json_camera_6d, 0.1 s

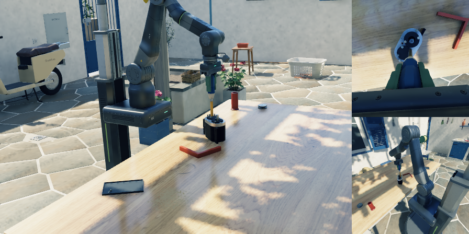R 164 -134 1913, 5 96 29, -61 26 -75, 30. Base. Camera 1441, -5 -96 -29
{"arm": {"position": [0.164, -0.134, 1.913], "rotation": [0.794, 0.136, -0.592, -0.605, 0.263, -0.751], "gripper": 0.030}, "base": [0.000, 0.000, 0.000]}

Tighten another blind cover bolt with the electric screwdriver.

{"arm": {"position": [0.160, -0.135, 1.916], "rotation": [0.794, 0.136, -0.592, -0.605, 0.263, -0.751], "gripper": 0.020}, "base": [0.000, 0.000, 0.000]}
